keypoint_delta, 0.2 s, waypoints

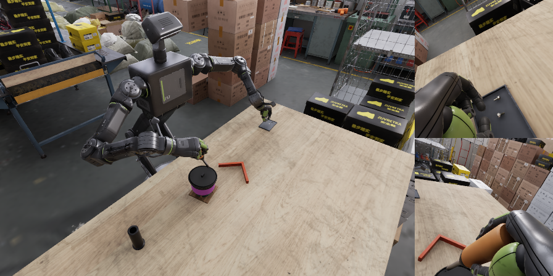R -46 621 657, 29 89 36, 94 -34 8, 27, tips 14 27 124, 24 70 125, 6 67 125, -10 43 56, -22 42 51. L 382 862 1212, 16 98 -14, -62 -1 -79, 2, tips 17 -34 106, 18 -59 108, 6 -43 74, -10 -40 66, -21 -39 59. Base. Camera 884, -1 64 77, 100 1 0

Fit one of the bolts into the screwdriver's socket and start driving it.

R527462522477510458453531459t502521494i498489497m499492497r500500500l501498501 L501500500502499503496499496t500499500i499500500m500500500r500500499l500500500 B500500500
